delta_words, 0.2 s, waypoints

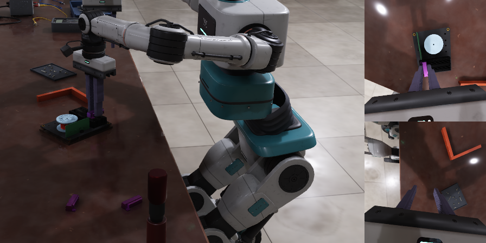R -251 630 1978, 0 100 0, -99 0 -15, 58. L -224 698 1569, 0 100 0, -75 0 66, 15. Base. Camera 758, 2 42 91, 100 -4 0

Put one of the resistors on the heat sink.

R right 0 ccw 1 L down 6 near 1 cw 1 close 8 B500500500
